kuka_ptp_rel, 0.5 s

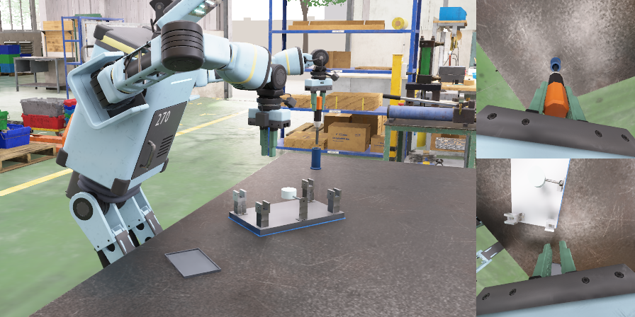R joints 139 32 -118 106 -72 73 -4, 470 -151 243, 0 -1 -100, 94 -35 0, 15. L joints 114 66 -81 48 -96 99 -62, 495 667 264, 1 -1 -100, -69 -72 0, 30. Torso joints 442. Base. Camera 789 -1570 558, -27 94 -22, 96 28 0

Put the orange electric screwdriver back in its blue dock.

R: PTP_REL {A1 -0.70, A2 -0.14, A3 -0.32, A4 -0.17, A5 -0.24, A6 -0.41, A7 -0.07}
L: PTP_REL {A1 -6.10, A2 0.96, A3 -1.10, A4 1.28, A5 2.63, A6 -6.10, A7 0.51}
L: GRIP(0.0)
SET_torso({t1 3.1})
